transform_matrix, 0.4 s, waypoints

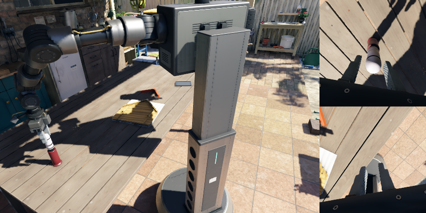R 451 -171 237, 0 0 -100, 0 -100 0, 25. L 139 773 180, 0 -1 -100, 99 -15 0, 48. Base. Camera -753 518 767, 80 -30 -51, -38 -93 -4
right matrix: 1.000 0.000 0.001 0.451 0.000 -1.000 -0.001 -0.171 0.001 0.001 -1.000 0.237; gripper: 0.025
left matrix: 0.146 0.989 0.002 0.139 0.989 -0.146 -0.009 0.773 -0.008 0.004 -1.000 0.180; gripper: 0.048
base: 0.000 0.000 0.000

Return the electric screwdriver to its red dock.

left matrix: 0.146 0.989 0.001 0.140 0.989 -0.146 -0.011 0.773 -0.011 0.003 -1.000 0.240
